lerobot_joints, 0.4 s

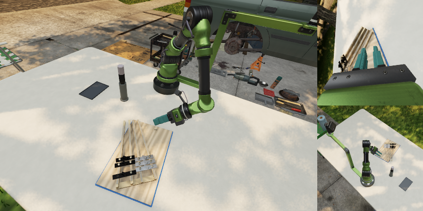R joints -42 37 5 115 -81 84 -12, 335 113 62, 34 -74 -58, -86 0 -51, 21. Camera 721 275 562, -66 -29 -69, -47 88 8
{"j1.pos": -41.8, "j2.pos": 36.6, "j3.pos": 5.4, "j4.pos": 115.4, "j5.pos": -81.1, "j6.pos": 83.6, "j7.pos": -11.7, "grip.pos": 22}

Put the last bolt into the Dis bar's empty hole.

{"j1.pos": -47.4, "j2.pos": 43.7, "j3.pos": 2.4, "j4.pos": 111.7, "j5.pos": -86.4, "j6.pos": 92.2, "j7.pos": -35.1, "grip.pos": 22}
